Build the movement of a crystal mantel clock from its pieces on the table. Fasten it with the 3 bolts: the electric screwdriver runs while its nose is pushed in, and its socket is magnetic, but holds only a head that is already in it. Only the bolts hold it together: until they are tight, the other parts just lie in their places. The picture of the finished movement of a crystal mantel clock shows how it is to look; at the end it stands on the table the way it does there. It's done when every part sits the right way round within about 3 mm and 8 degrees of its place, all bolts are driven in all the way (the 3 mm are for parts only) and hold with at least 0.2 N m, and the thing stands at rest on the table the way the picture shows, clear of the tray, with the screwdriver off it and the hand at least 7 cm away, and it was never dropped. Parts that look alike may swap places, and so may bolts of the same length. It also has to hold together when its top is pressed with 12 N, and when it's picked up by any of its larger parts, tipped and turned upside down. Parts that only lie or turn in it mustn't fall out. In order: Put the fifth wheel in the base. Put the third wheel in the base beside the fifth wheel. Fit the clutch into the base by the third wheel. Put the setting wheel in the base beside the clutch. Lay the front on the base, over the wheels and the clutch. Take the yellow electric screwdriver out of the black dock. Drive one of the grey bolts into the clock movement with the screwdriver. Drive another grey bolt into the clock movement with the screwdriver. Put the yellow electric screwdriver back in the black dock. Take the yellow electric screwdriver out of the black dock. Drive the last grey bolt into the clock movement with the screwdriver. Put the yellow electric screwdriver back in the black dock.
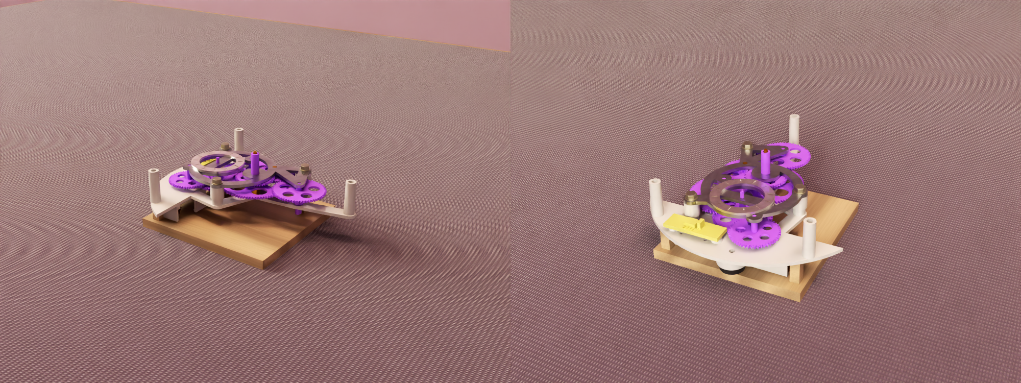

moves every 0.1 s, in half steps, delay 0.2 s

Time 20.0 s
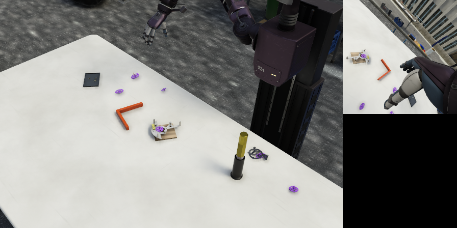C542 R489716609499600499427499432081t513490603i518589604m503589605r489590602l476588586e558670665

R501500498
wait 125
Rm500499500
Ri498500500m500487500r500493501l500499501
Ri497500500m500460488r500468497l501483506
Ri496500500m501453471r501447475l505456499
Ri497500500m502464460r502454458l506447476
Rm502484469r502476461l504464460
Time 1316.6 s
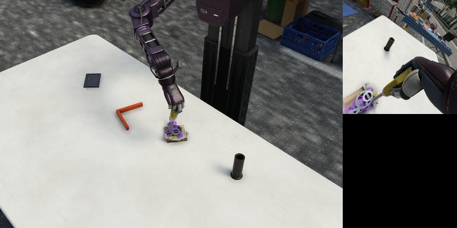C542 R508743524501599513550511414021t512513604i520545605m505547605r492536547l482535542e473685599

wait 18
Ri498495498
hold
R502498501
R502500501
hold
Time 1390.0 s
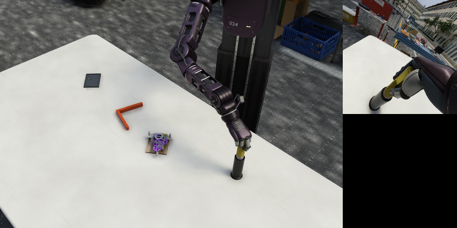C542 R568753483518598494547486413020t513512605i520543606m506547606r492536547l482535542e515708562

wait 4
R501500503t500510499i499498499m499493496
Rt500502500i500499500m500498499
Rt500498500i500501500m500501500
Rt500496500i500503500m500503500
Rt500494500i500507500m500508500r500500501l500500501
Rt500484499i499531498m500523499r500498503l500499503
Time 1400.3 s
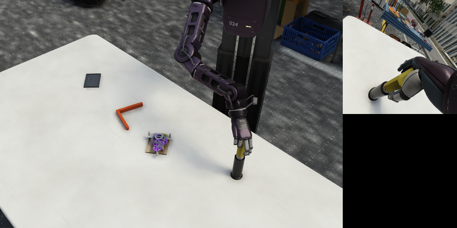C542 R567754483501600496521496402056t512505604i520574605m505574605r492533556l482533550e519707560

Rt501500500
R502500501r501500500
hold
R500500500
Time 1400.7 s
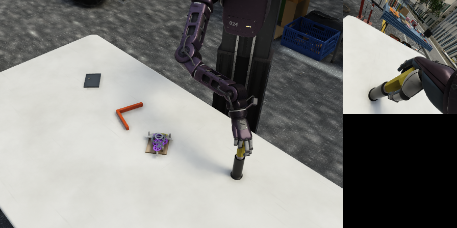C542 R567754483501600496521496402056t512505604i520574605m505574605r491534556l482533550e519707560

hold
Rt500501500
hold
hold
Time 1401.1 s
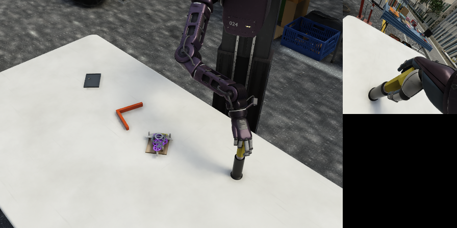C542 R567754483501600496521496402056t513505604i520574605m505574605r492534556l482533550e519707560

Rt499500500
hold
Rt499501500i500497500m500498500
Rt500501500i500495500m500495500
Ri500495500
Ri500495500m500495500
Ri500495500m500495500
Ri500495500m500495500
Ri500495500m500495500
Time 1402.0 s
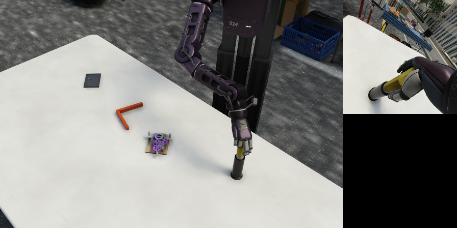C542 R567754483501600496521496402050t513506604i520567605m505568605r492534556l482533550e519707560

Ri500495500m500495500
Ri500495500m500495500
Ri500495500m500495500
Ri500495500m500495500
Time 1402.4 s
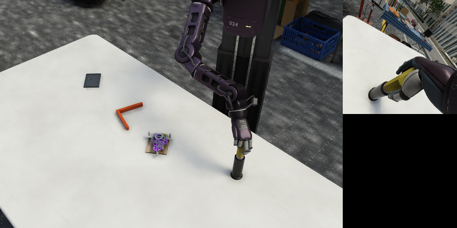C542 R567754483501600496521496402043t513506604i520561605m505562605r492534556l482533550e519707560

Ri500495500m500495500
Ri500495500m500495500
Ri500495500m500495500
Ri500495500m500495500
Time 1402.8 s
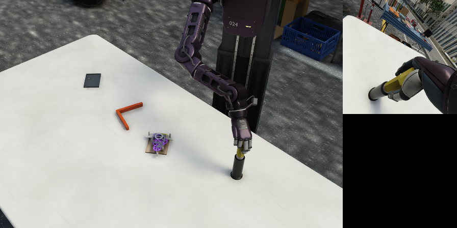C542 R567754483501600496521496402037t513506604i520555605m505556605r492534556l482533550e519707560

Ri500495500m501500500
Rt500504500i500499499m500499499
Rt500511500i499497499m500496498r500500499l500500499
Rt501518499i499494498m500492497r500500497l501500498
Rt501518498i498491497m500490496
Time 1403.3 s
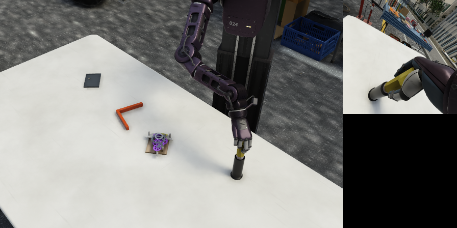C542 R567754483501600496521496402032t513508604i520551605m505554605r492534556l482533550e519707560

Rt500511498i498490496m499489495l501500498
Rt500514497i498487496m499485495r500500497l500500498
Rm499486495
Rl500500498
Rt501515497r500500498
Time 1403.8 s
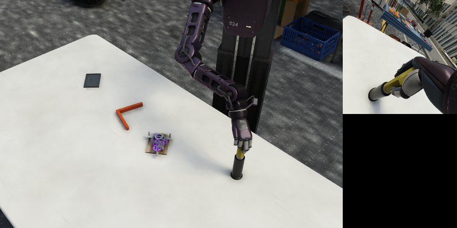C542 R567754483501600496521496402022t513515604i520549605m505551605r492534553l483533547e519707560

Rr500500498l500501498
Rr500500498
Rr500500498l500501498
Rr500500498
Rr500500498
Rr500500498l500501499
hold
Rr500501498
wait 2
Rt501514497i498490496m499489496r500501498
Rt501513498m499490496
Rt501512498i498491497
Rt501511498m500490496
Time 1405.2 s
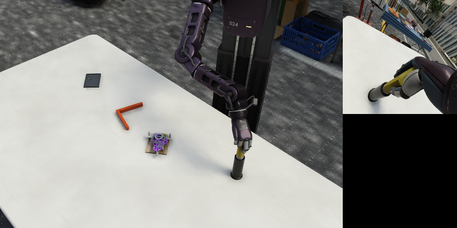C542 R567754483501600495521495402022t513515604i520548605m505551606r492535548l482535543e519707560

Ri498492497r500501499
Rt501510499
hold
hold
hold
hold
Rt501509499
hold
hold
hold
hold
hold
hold
hold
hold
hold
hold
hold
hold
hold
hold
hold
Rm500489495
hold
hold
Rm499490496
hold
hold
hold
hold
hold
Rm499489495
hold
hold
Rm499490496
hold
hold
Rm499489495
hold
hold
hold
Rm499490496
hold
hold
Rt502510498m499489495
hold
hold
Rt501509499m499490496
hold
hold
Rm500489495
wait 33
Rt500509499
hold
hold
hold
hold
hold
hold
Rt501509499
hold
hold
hold
hold
hold
hold
hold
hold
hold
hold
hold
hold
hold
R500490504
R500474504
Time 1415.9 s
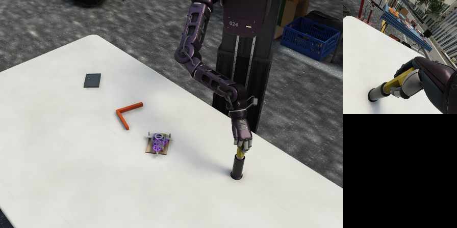C542 R567754483501600495521495402022t513515604i520548605m505551606r492536548l482535543e519707560

R501452503
R501434503m499489495
R500420500t500511498i498494498
R500410500m500490495
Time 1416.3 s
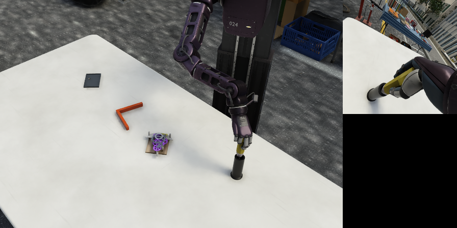C542 R567749483501600496521496402022t514514605i520547605m505550606r492536548l482535543e518706559

R502402501e482448479
R502400504e475426475
R491408506e465412481
R474422507499498502500e456414491
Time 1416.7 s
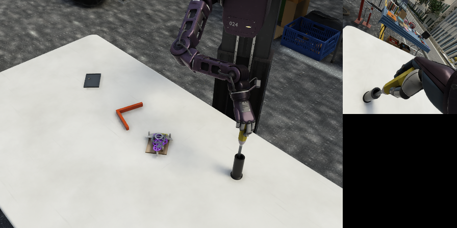C542 R566732483501600496521496402022t514514604i520547605m506550605r492536548l482535543e515699556

R447454509e446444511
R424488509500496500500
R408512511500494500500
R403518515498494499500
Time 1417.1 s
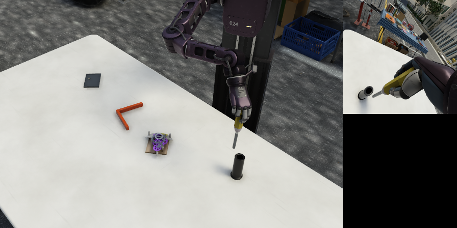C542 R559719484500600495522495403022t514513604i519547605m506549605r492536548l482535543e507684555

R404518518498494499500i499494498
R404520518500494500500t499511499
R406520519500494500500
R406518522499496502500
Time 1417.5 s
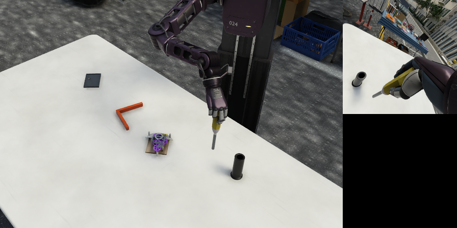C542 R540723487502600494526494404022t514513604i520547605m506549605r492536548l482535543e494686564

R410518527497496501500t500512498i499495498m499491496
R412520532497494501500
R413522538498494499500
R411520541500494500500
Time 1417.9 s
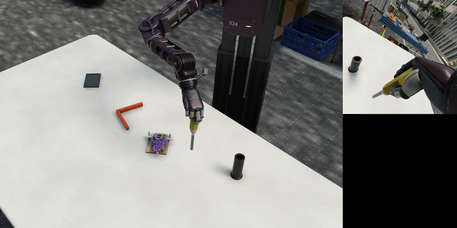C542 R521727491502600493529493405022t513513605i520547605m506549605r492536548l482535543e484687574

R417518543500494500500
R422516541497496501500
R432516538497496501500
R439514533
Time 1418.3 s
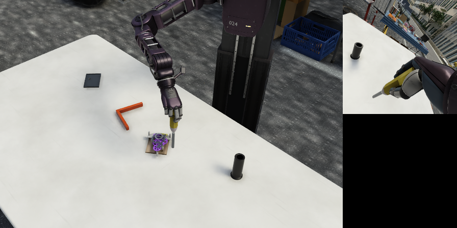C542 R503732499502600492533492406022t513513604i520547605m506549606r492536548l482535543e477688586

R446512530500496500500
R453510527500496500500
R461508525
R468506520500498500500
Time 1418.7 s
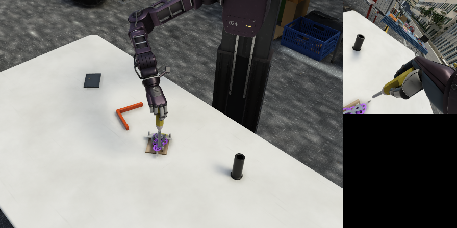C542 R491735505503600491536491407022t513513604i520547605m506549606r492536548l482535543e473689595

R479502515
hold
hold
hold
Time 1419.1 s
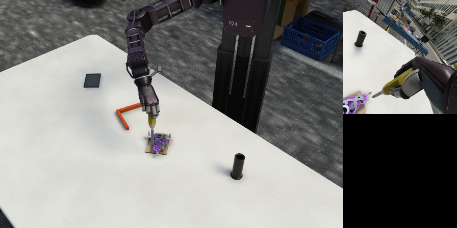C542 R485737509503600491537490408022t513513604i520547605m506549606r492536548l482535543e472689599

hold
Rt499512498
Rm499491495
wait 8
Ri499496498
hold
hold
hold
hold
hold
hold
hold
